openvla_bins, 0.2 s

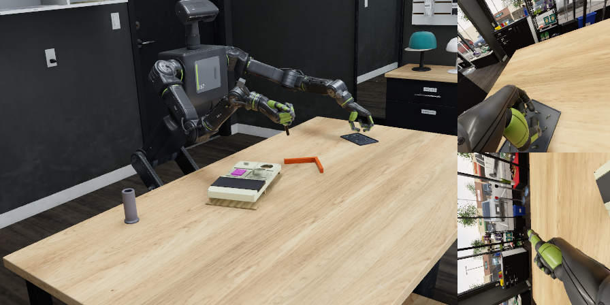R 237 -166 1806, 96 -25 -12, 16 86 -48, 0, tips 66 95 80, 22 44 79, 5 41 78, -11 40 78, -30 51 79. L 574 -85 2286, 3 100 7, -96 1 28, 2, tips 17 -34 106, 18 -60 108, 6 -44 74, -10 -40 66, -21 -39 60. Base. Camera 731, -6 -94 -32

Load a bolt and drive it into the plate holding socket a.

128 128 128 128 128 128 0 128 128 128 128 128 128 128 128 128 128 128 128 128 128 128 127 135 126 128 128 128 8 128 128 128 128 128 128 128 128 128 128 128 128 128 128 128 128 128 128
